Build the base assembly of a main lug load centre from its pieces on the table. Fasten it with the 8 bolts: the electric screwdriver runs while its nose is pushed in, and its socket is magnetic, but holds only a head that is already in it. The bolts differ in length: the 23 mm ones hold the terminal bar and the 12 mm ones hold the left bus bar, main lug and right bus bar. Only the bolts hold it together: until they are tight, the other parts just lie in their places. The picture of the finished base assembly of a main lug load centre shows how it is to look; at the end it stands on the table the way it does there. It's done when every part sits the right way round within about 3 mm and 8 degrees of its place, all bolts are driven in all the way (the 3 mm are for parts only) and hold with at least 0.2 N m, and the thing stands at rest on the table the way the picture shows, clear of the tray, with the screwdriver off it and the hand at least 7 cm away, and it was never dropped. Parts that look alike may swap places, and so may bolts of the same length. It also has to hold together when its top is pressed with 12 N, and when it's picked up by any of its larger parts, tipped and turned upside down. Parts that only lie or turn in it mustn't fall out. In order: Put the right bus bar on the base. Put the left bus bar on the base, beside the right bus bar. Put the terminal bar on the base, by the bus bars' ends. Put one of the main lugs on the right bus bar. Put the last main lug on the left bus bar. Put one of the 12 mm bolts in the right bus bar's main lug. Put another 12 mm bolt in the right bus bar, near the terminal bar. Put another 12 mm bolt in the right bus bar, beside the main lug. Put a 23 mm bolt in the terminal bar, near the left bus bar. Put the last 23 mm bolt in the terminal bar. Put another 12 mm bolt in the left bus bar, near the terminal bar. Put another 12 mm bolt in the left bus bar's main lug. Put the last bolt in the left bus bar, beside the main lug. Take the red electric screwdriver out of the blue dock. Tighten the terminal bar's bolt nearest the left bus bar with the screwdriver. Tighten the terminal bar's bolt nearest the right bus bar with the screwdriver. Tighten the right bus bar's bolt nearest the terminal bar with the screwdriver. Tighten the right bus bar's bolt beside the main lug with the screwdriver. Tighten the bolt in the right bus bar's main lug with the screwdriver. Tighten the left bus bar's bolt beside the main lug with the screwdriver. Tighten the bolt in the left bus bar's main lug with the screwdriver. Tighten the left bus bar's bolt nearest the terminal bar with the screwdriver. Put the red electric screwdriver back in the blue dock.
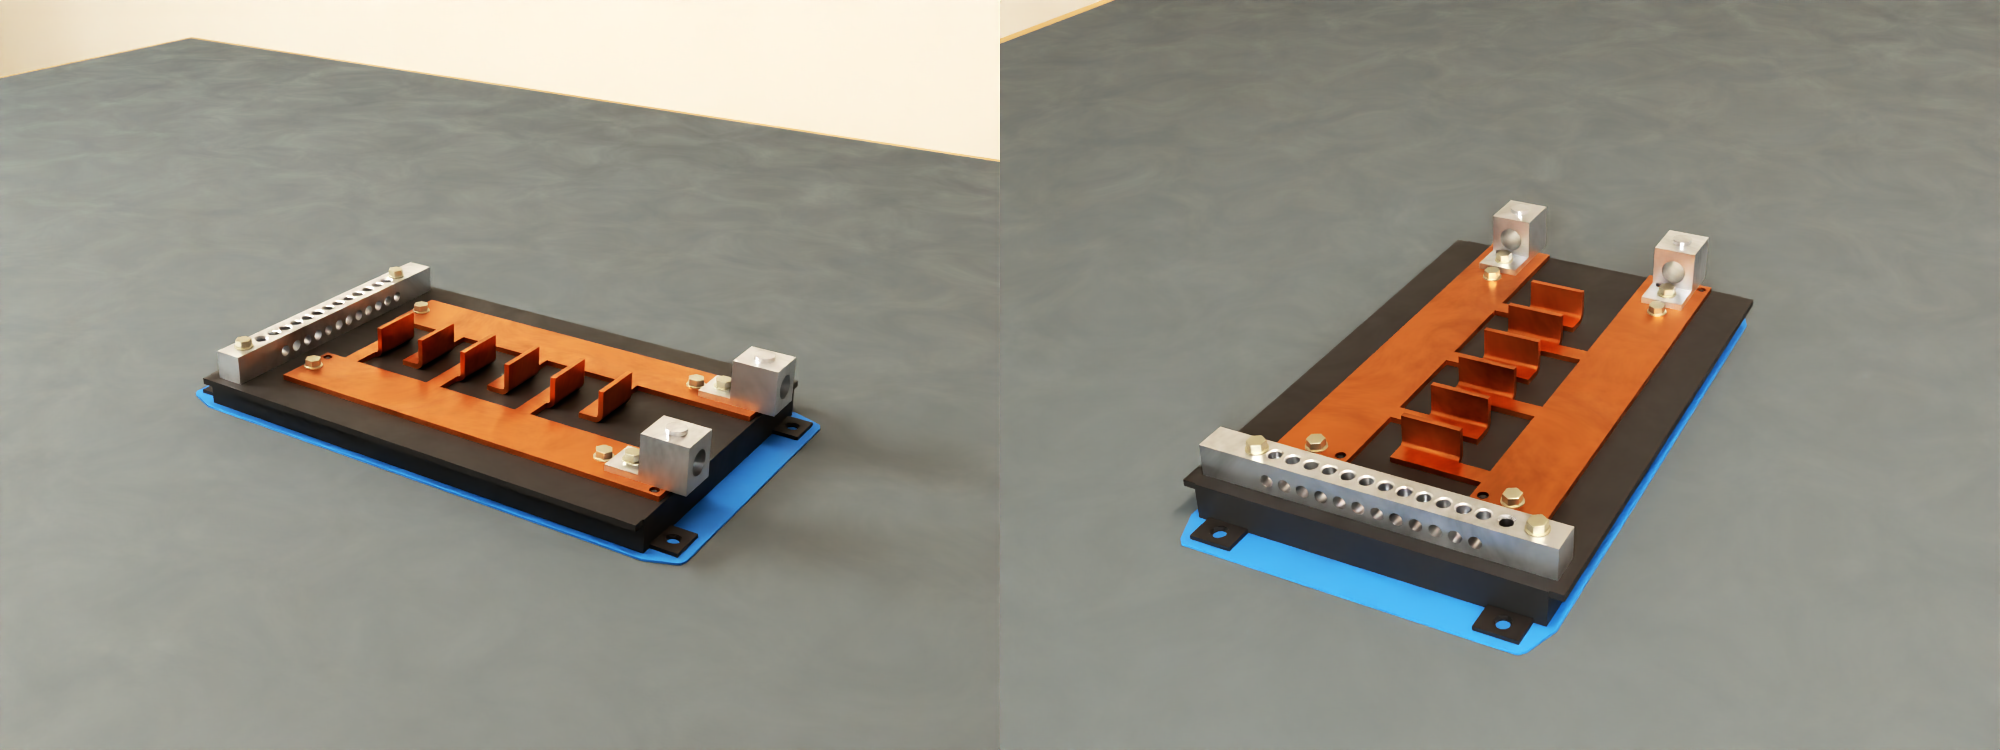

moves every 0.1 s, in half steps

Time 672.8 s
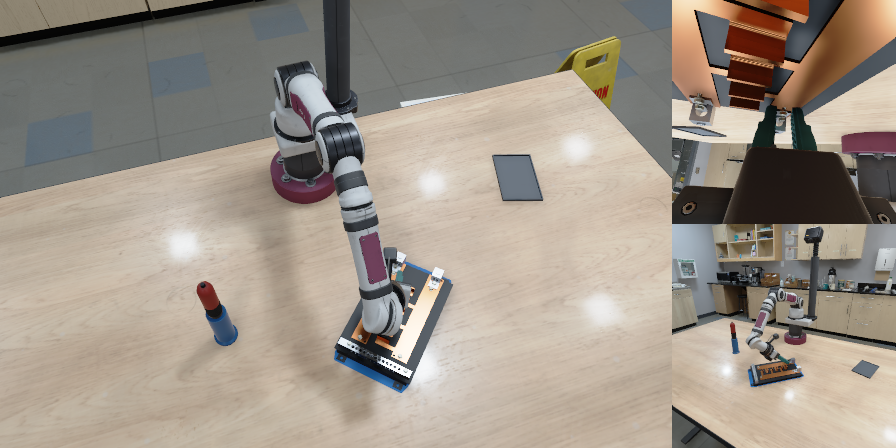C554 R527737390516567572403499523015

hold
hold
hold
hold
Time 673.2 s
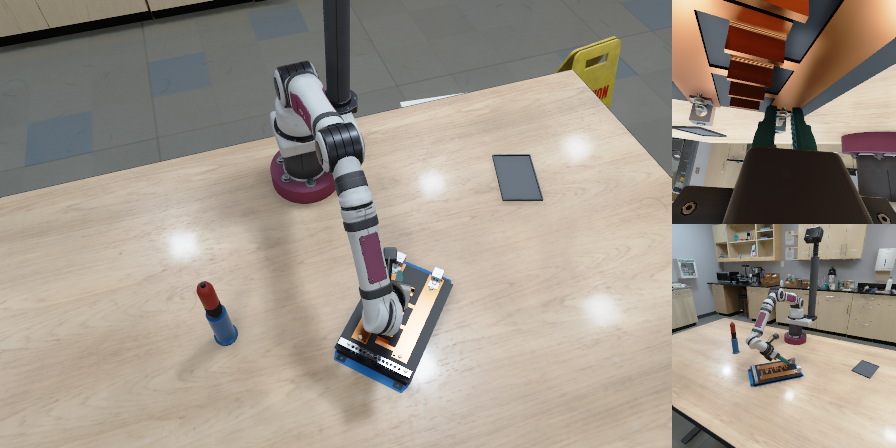C554 R527737390516567572403499523015

hold
hold
hold
hold
